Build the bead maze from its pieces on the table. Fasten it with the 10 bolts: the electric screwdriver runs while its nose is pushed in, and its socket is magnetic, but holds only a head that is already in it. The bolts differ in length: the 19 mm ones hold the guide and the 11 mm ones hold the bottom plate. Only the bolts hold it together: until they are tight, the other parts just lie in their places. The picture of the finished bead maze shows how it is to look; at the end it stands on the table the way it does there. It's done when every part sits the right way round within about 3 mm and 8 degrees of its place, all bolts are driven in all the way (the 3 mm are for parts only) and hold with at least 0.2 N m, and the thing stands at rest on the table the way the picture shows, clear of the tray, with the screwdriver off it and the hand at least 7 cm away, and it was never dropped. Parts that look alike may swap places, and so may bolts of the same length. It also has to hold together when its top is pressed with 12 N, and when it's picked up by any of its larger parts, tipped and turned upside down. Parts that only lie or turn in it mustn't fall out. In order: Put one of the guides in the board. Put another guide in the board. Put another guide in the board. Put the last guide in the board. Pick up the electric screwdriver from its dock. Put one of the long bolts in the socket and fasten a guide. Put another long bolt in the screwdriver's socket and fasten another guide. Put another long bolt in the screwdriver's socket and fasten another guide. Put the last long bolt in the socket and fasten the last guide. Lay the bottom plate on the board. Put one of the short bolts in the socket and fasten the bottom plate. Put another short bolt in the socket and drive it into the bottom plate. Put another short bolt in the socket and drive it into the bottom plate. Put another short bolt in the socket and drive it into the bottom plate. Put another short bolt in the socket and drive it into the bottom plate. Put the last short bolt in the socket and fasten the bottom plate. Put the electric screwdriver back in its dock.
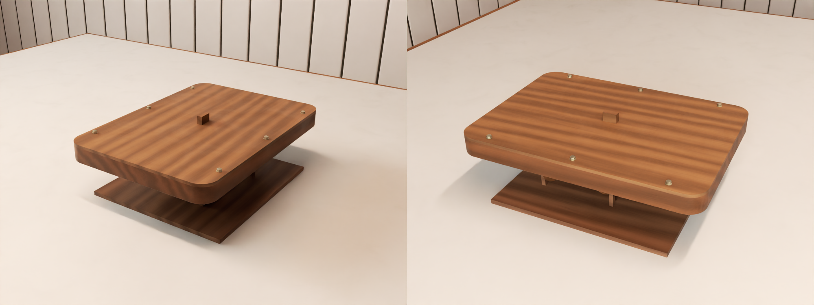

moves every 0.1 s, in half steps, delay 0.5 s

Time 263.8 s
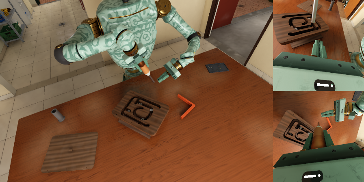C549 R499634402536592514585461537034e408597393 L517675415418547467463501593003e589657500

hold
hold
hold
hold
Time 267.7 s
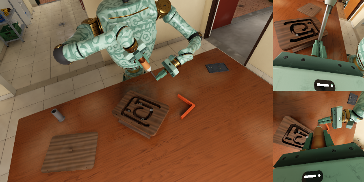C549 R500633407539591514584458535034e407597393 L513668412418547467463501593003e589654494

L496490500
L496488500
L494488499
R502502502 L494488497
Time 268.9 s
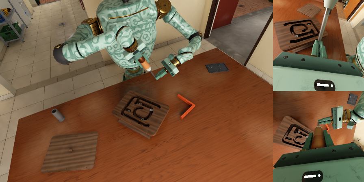C549 R500632407538591515584459535034e407597393 L512666412418547467463501593003e589654494

hold
hold
R500500502
hold
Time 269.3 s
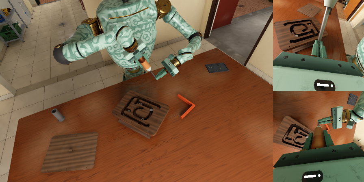C549 R500632407539591515584458535034e407597393 L513667412418547467463501593003e589654494

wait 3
L498498500
hold
L498500500500500500514
L498498502500500500508
L498498502
hold
L506498503
L515494507
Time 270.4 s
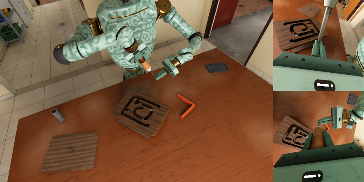C549 R500633407539591515584458535034e407597393 L513667412418547467463501593002e589654494

R499498494498498504500 L523488510
R500504478495494510500 L527486510
R502508458491492515500 L529488515498502496500e515490515
R503512440488488523500 L532496521497506490500
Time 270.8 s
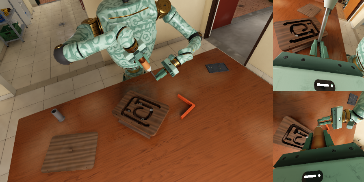C549 R500633408539591515584458535034e407597393 L512667412418547467463501593010e589654494

R505516426483484531500 L545502532496508480500
R508518416481482534500 L566506544495512471500
R510524417481482534500 L582508554493516465500
R511528423483484529500 L589510556493518461500
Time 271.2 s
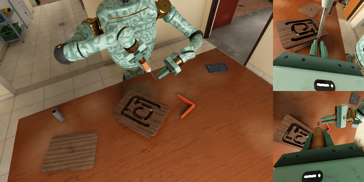C549 R500634404534593514585463538034e410596392 L517665414418547467463501593010e592652498

R510534437488490519500 L591514558492522459500
R508538457493496507500 L591518558488532459500
R506536474 L591522558484540458500e518462548
R505528488 L591524558482546458500
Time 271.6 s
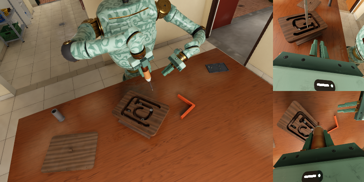C549 R501638388512599506585487551034e425592393 L529665421425559470470510595010e599644505

R502518496 L593528559481548460500
R500510498 L595532557481550460500
R498506500 L595536557483550460500
L595538555487552465500
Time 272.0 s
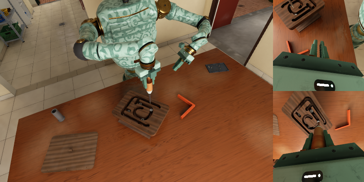C549 R503646377500600500583500556034e433596393 L548669433440576477493523597010e605633515

L593540555493552469500
L594544553495554469500
L590546552495554469500
L587546556495554471500
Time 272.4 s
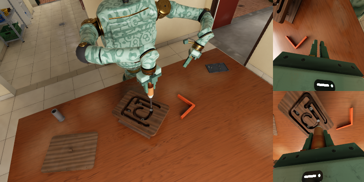C549 R504651375500600499583500556034e433598393 L567675445457589484533532589010e607625526

L587544558494552473500
L587540556498554478500
L587536556500556480500
L585538556502556480500
